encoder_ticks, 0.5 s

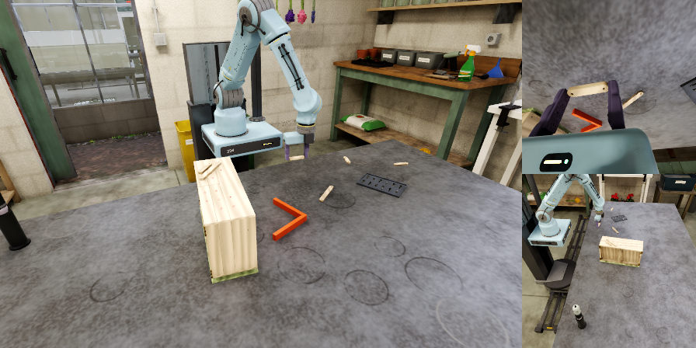R joints -4 36 20 119 -33 34 44, 476 148 91, 0 0 -100, 18 98 0, 60. Torso joints 490. Base. Camera 1273 -365 521, -81 34 -48, 40 92 -2
1998,2458,2275,3399,1668,2434,2553,60,490,0,0,2048

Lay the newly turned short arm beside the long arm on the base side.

2107,2352,2262,3334,1755,2607,2526,58,490,0,0,2048
